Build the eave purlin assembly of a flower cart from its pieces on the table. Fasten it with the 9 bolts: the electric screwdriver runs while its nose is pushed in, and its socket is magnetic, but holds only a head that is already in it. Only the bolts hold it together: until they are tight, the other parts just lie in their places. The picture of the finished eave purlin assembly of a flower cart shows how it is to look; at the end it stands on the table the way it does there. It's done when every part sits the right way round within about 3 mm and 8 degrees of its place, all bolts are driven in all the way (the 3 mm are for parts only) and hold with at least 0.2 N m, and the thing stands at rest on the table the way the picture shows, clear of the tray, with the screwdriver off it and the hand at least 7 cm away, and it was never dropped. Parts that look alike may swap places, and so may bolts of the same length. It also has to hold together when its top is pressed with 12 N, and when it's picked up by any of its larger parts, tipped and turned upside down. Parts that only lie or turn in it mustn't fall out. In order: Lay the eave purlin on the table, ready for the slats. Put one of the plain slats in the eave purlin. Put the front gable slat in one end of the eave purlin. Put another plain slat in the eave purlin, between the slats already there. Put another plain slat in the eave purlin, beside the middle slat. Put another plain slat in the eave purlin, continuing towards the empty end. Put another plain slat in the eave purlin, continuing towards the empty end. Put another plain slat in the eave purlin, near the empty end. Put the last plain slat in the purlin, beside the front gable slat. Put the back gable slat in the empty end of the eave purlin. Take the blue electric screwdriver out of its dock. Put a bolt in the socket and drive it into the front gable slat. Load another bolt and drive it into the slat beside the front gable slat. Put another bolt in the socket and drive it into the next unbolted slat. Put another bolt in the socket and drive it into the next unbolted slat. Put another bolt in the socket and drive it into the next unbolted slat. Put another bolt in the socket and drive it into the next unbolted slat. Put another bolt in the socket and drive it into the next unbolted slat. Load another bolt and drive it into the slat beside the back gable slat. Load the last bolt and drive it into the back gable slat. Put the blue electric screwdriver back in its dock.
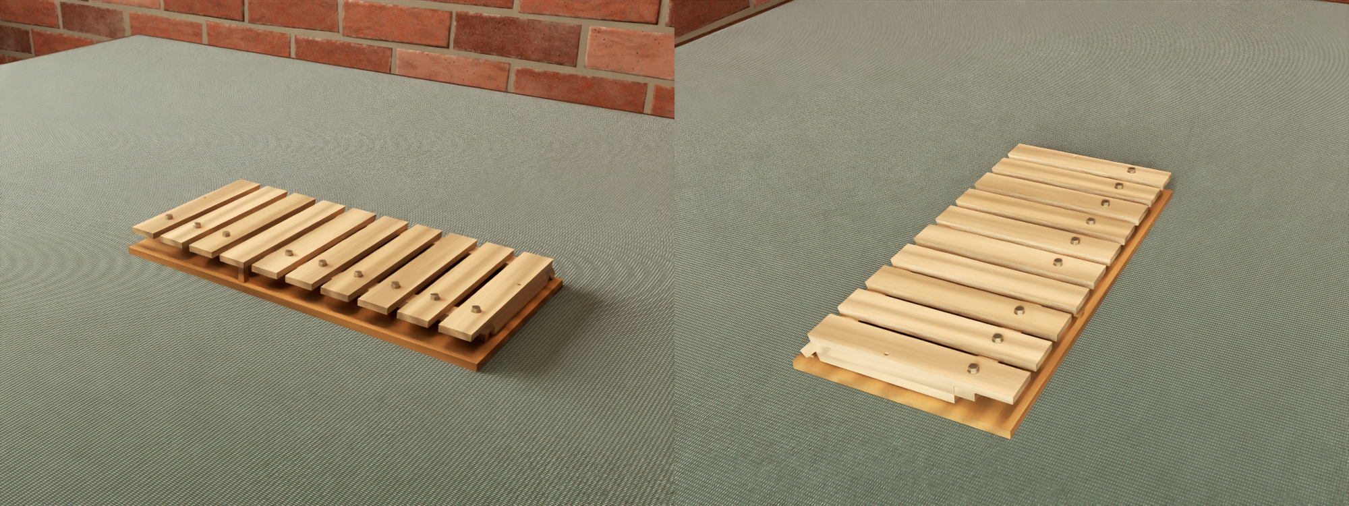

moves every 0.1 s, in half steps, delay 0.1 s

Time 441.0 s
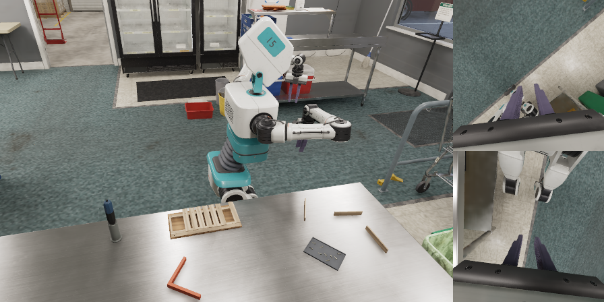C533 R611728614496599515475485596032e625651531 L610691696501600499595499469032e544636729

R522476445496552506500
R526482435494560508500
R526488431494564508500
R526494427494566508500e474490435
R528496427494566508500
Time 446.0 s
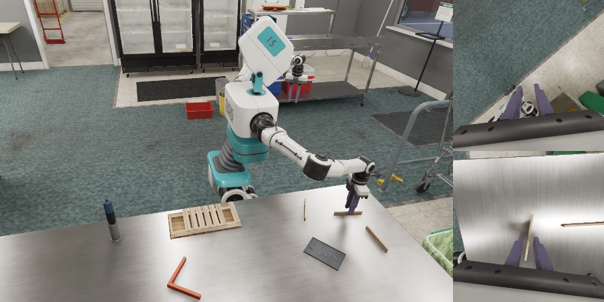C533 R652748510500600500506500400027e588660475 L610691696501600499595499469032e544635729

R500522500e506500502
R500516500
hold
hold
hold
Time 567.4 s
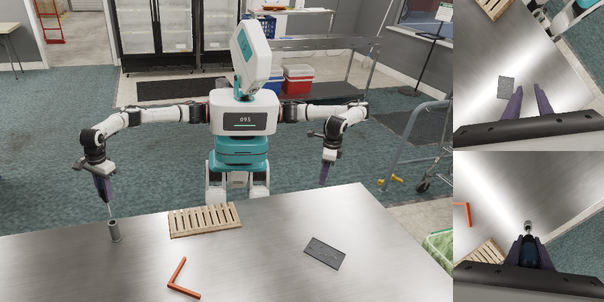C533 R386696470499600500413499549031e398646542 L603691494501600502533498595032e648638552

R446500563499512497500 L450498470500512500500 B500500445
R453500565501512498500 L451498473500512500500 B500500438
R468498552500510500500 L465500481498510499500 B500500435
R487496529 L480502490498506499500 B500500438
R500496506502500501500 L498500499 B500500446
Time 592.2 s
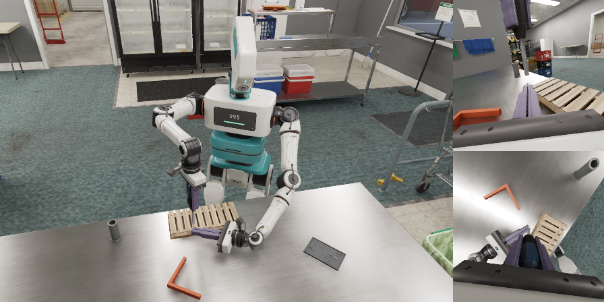C533 R472702465499600500444500583031e436641531 L470737465405513529529499596002e572701505

R496506500
R494510499
R494514499
R498516500
R500516500
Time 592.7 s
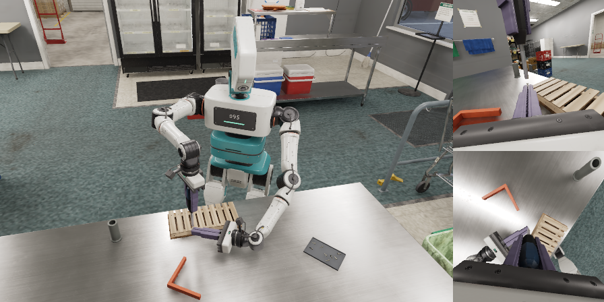C533 R470705465499600500444500583031e435642531 L470737465405513529529499596002e572701505

R500512500 L500498500
R500508500
R500504500
hold
hold
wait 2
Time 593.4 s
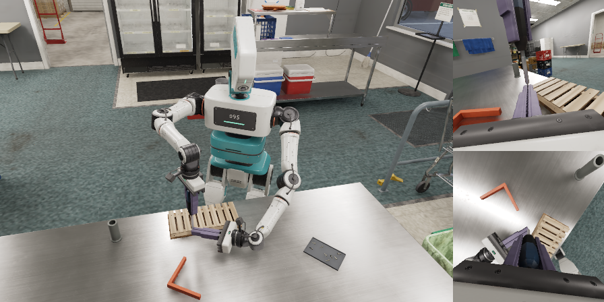C533 R470708465499600500444500583031e435644531 L470737465405513529529499596002e572701505

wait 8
R502504500
R502506500
R500508500
R500508502
R500510502
R500510500
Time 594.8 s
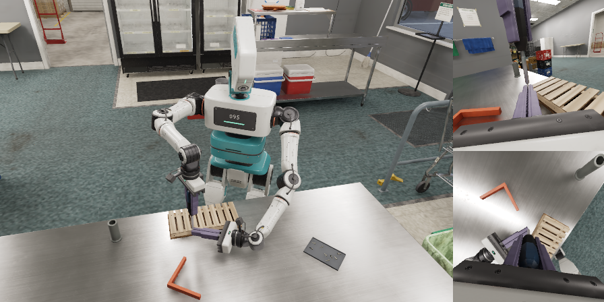C533 R471708465499600500444500583031e435644531 L470737465405514529529499596002e572701505

R500512500
R500514500
hold
hold
R500504500
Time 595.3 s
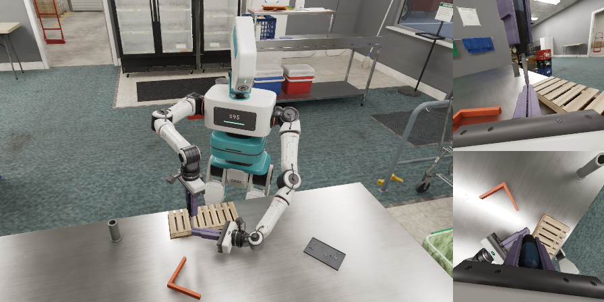C533 R471710465499600500444500583031e435645531 L470738465405514529529499596001e572701505

R500498502
R500496502
R500498502
hold
R500502500
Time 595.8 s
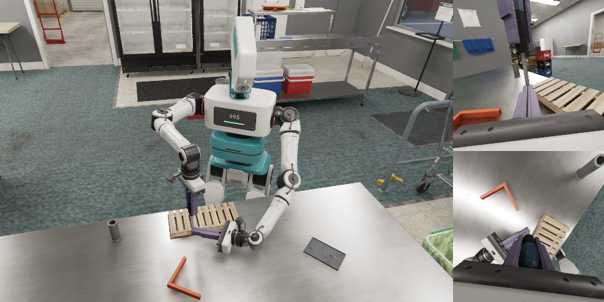C533 R471708465499600499444500583031e435644531 L470737465405513529529499596001e572701505

hold
hold
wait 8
L500500500500500500514
L500500500500500500508
hold
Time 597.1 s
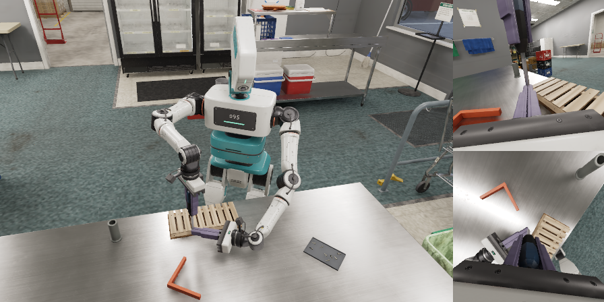C533 R471709465500600500444500583031e435645531 L470737465405513529529499596001e572701505

hold
hold
hold
L500500500500500500497
hold
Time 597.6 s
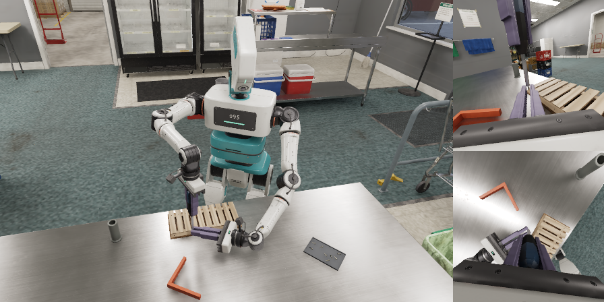C533 R471709465499600499444500583031e435645531 L470737465405513529529499596009e572701505

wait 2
R500496500
R500490500
R500484502
R500476502 L502504500
R502472500
R502474500500502498500
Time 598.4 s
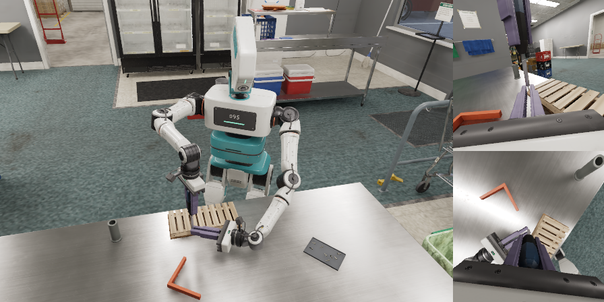C533 R470707465499600499444500583031e435644531 L470735465405512530530499595009e572700505

R500486502 L500500500500500500506
hold
hold
hold
hold
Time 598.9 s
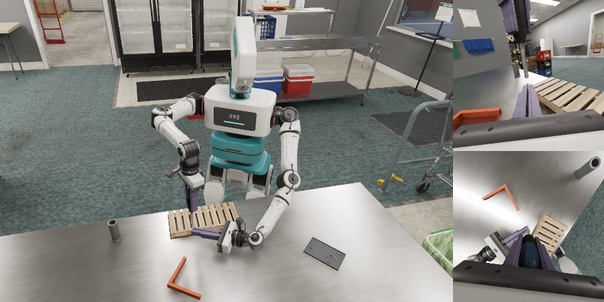C533 R470704465500600499445500583031e435642532 L470737465405513529529499596003e572701505

L500500500500500500497
hold
hold
hold
L500500500500500500507
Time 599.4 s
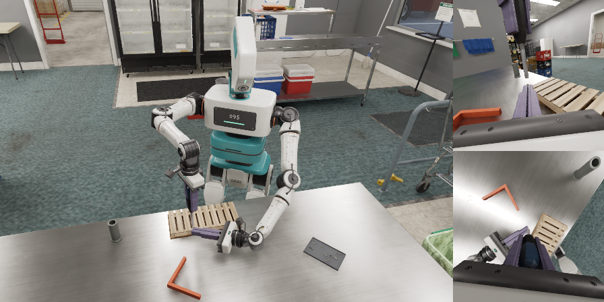C533 R470704465500600499445500583031e435642532 L470737465405513529529499596002e572700505

hold
hold
L500498502
hold
hold
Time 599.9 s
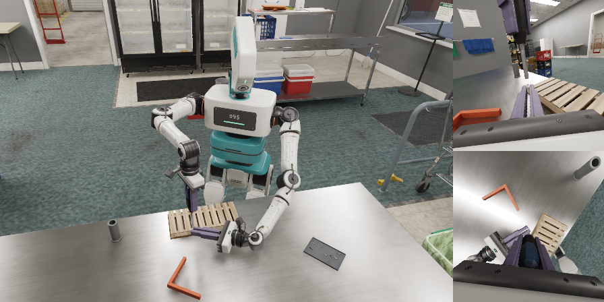C533 R470704465500600499445500583031e435642532 L470737465405513529529499596007e572701505

hold
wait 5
L500500500500500500493
R502496500
R506492503
R507490505
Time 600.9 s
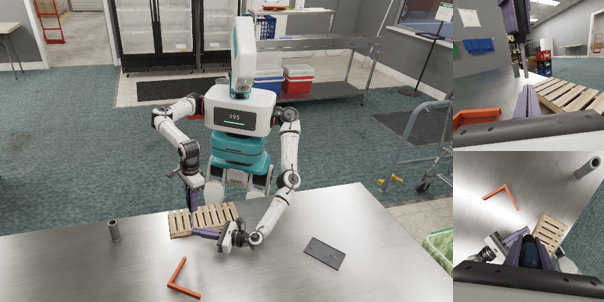C533 R471704465500600499445500583031e435642532 L470737465405513529529499596001e572701505

R505490505
hold
R502496500
hold
hold
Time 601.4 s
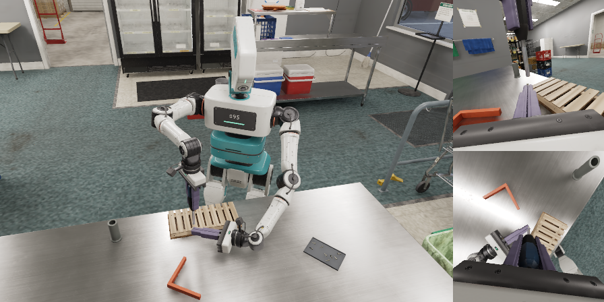C533 R472702466500600499445500583031e435642532 L470737465405513529529499596000e572701505

hold
hold
hold
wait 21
R498502500
R496504498
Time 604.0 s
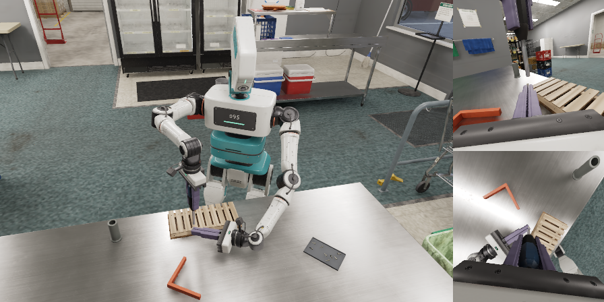C533 R472702466500600499445500583031e435642532 L470737465405513529529499596002e572701505

R494510497
R494514497
R496516500
R498516500
R498512500
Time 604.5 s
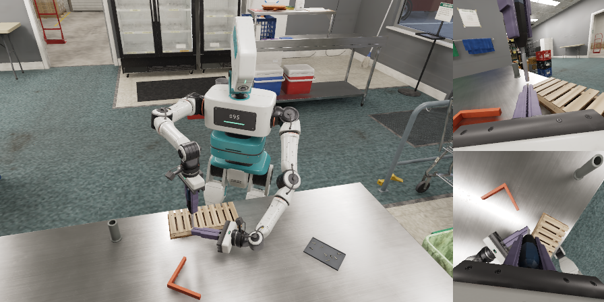C533 R471706465500600500445500583031e435643531 L470737465405513529529499596002e572701505

R498508500
R500506500
hold
hold
hold
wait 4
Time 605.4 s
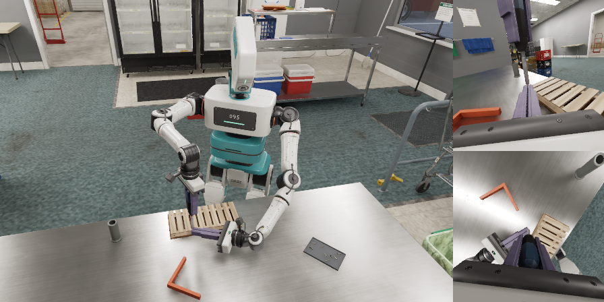C533 R470708465500600499445500583031e434644531 L470737465405514529529499596002e572701505

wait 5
R500504500
R500508500
R502510500
R502510502
R500512502
R500514500
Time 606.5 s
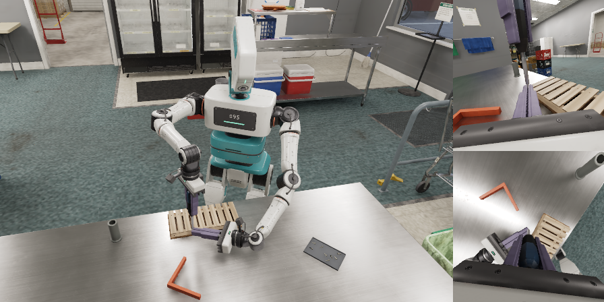C533 R471709465499600499445500583031e434645531 L470738465405514529529499596002e572701505

R500512500
hold
R500506502
R500500502
R500498500
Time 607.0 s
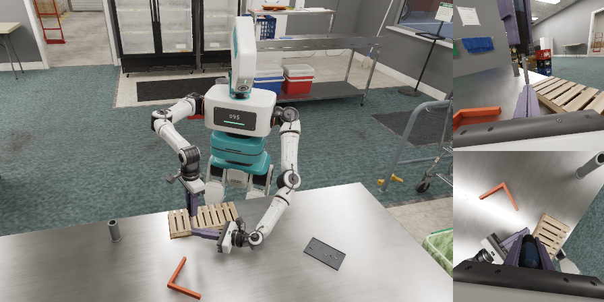C533 R470710465499600499445500583031e434645531 L470738465405514529529499596000e572700505

R502500500
hold
hold
hold
hold
hold
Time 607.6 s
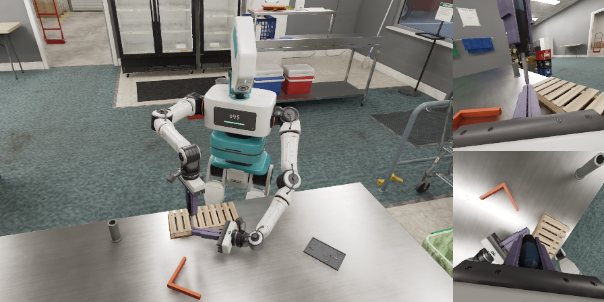C533 R471709465499600499445500583031e434645531 L470737465405514529529499596002e572700505

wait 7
R500502500
R500500500
R502496502
R502488502
R504482502
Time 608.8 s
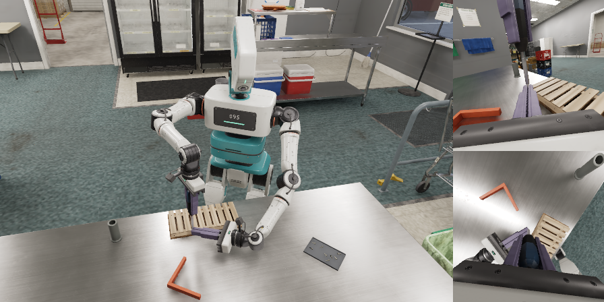C533 R470708465499600499445500583031e434644531 L470737465405513529530499596002e572700505

R506478503
R506478503
R504482502
R502488502
R502492502
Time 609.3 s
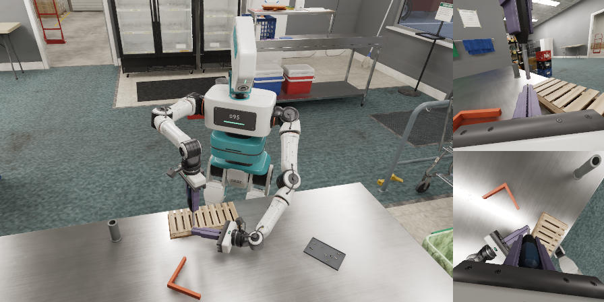C533 R472704466500600499445500583031e435642532 L470737465405513529529499596002e572701505

hold
hold
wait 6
L506500499
L515498496
R500498500 L525494493
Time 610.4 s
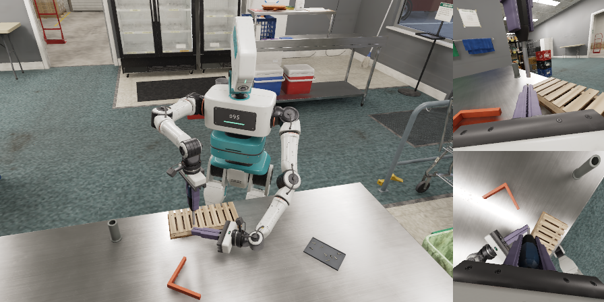C533 R472703466500600499445500583031e435642532 L470737465405513529529499596002e572701505

L533490492
L543484493497500496500
L553478492495502491500
L565476494492502485500e582468488
L575478495487502478500
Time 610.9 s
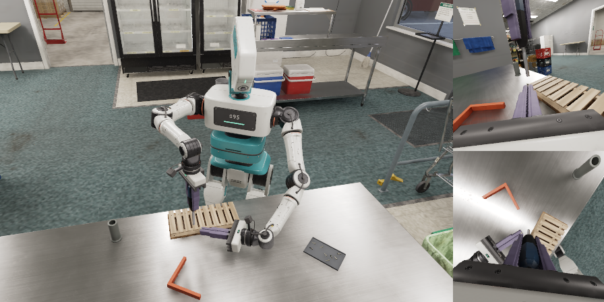C533 R472703466500600499445500583031e435642532 L481734462406517529529500596002e583699504

L589486495483504472500
L599492494484504470500
L604500493484504470500
L605506495484506468500
L605510495484506468500
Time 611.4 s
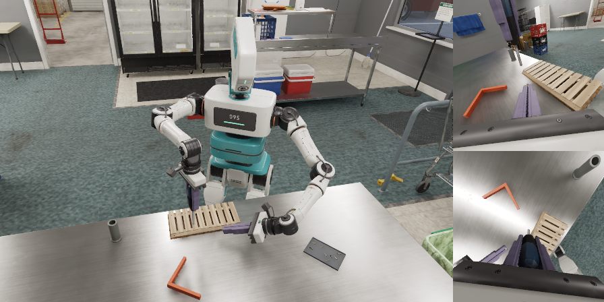C533 R472703466500600499445500583031e435642532 L506730460414545526532506595002e608686503

L607514495484506468500
L607516495484508466500
L606516493484508466500
L606516491484508466500
L608514491484508468500
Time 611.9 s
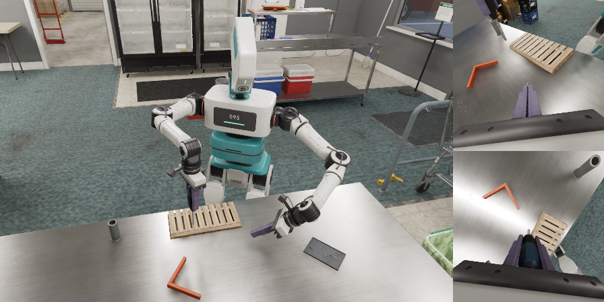C533 R472703466500600499445500583031e435642532 L535734459434573521540510591002e621675507

L610512491486508466500e532466518
Re502492500 L608512491486508466500
L608514491486508466500
L610516493486508466500
L610520493488508466500
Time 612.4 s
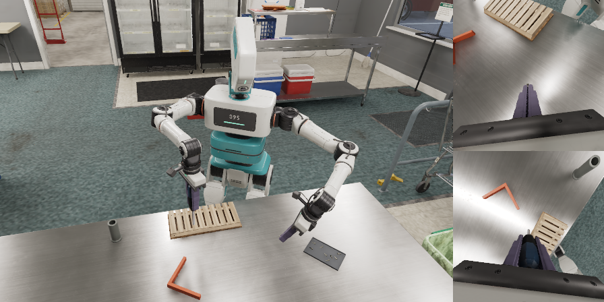C533 R472703466500600499445500583031e435641532 L565737456462591512550509586002e630666513

L606522493488508466500
L598530492488508466500
L588534493490508469500
L571538495493506475500
L553536496494504483500
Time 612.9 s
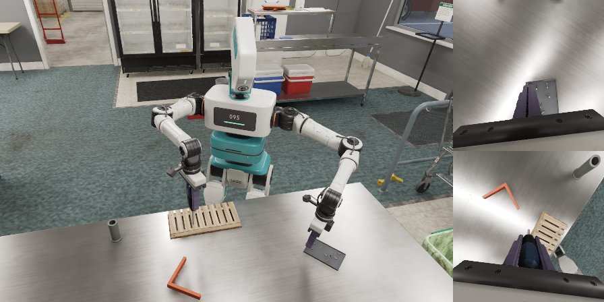C533 R472703466500600499445500583031e435641532 L590744454489599504557503582002e635665517

L531532498495502489500
L514526500
L502516500
L500508500
hold
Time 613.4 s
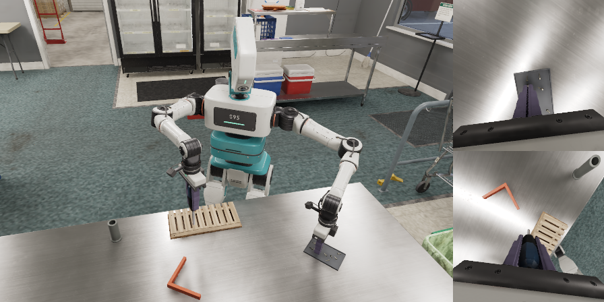C533 R472703466500600499445500583031e435641532 L601753454501600500559499581002e635666518

hold
hold
hold
hold
L500500500500500500514
L500500500500500500508
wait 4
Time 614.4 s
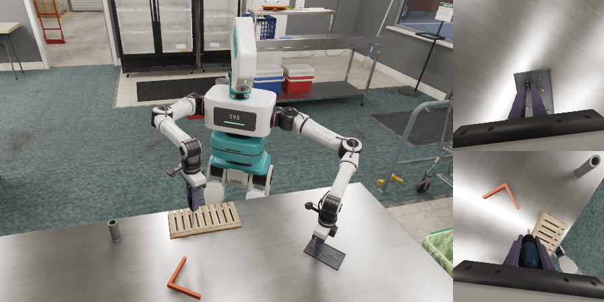C533 R472703466500600499445500583031e435641532 L601753454501600500559499581012e635666518

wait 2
L500498500
L500494500
L500488500
L500482500
L500480500
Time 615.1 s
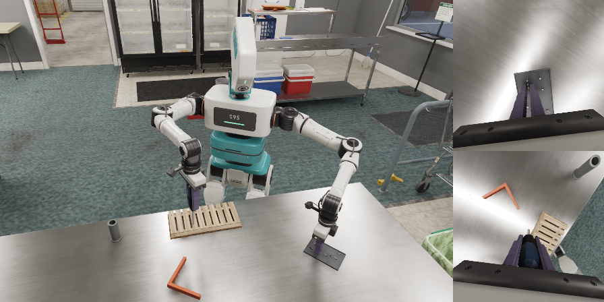C533 R472703466500600499445500583031e435641532 L601752454501600500559499580009e635666518

L500484500
L500490500
hold
hold
hold
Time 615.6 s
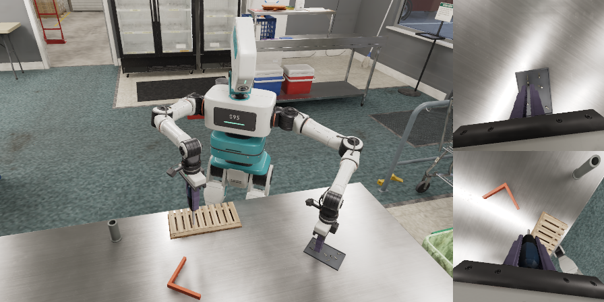C533 R472703466500600499445500583031e435641532 L601748453501600500559499581009e636665519

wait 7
L500498500
L500492500
L500486500
L502484500
L502484500
L500494500
